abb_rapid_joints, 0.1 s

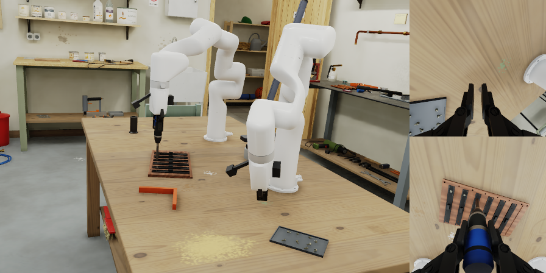R joints 76 23 -41 101 16 63 30, 478 29 182, 0 -1 -100, 0 -100 1, 31. L joints 29 -2 -73 142 -2 63 -76, 271 535 87, -30 -27 -92, -51 -77 39, 12. Camera 873 1490 560, -37 -89 -27, -93 36 7
T_ROB_R: MoveAbsJ [76.3,23.0,-41.1,100.9,16.3,62.8,29.8], vmax, fine, tool0;
T_ROB_R: g_MoveTo 31.2;
T_ROB_L: MoveAbsJ [29.1,-2.2,-72.8,141.8,-2.5,62.7,-76.2], vmax, fine, tool0;
T_ROB_L: g_MoveTo 12.0;

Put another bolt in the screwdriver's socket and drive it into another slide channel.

T_ROB_R: MoveAbsJ [76.4,23.0,-41.0,100.9,16.2,62.9,29.9], vmax, fine, tool0;
T_ROB_R: g_MoveTo 0.0;
T_ROB_L: MoveAbsJ [27.4,9.3,-74.4,139.6,-0.2,60.8,-70.2], vmax, fine, tool0;
